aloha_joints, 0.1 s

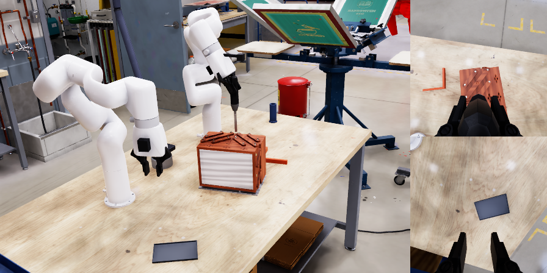R joints 34 -33 -43 128 -22 79 -112, 400 -451 290, 0 0 -100, 92 40 0, 34. L joints 30 -20 20 112 -20 71 -118, 393 41 424, 50 8 -86, 16 -99 0, 34. Camera 1299 -1315 907, -57 73 -39, 80 59 -7
[0.517, -0.358, 0.341, 1.962, -0.352, 1.245, -2.058, 0.39, 0.601, -0.580, -0.744, 2.234, -0.390, 1.374, -1.953, 0.39]

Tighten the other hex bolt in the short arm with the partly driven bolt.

[0.518, -0.358, 0.343, 1.966, -0.353, 1.243, -2.055, 0.00, 0.601, -0.580, -0.744, 2.233, -0.390, 1.374, -1.952, 0.39]
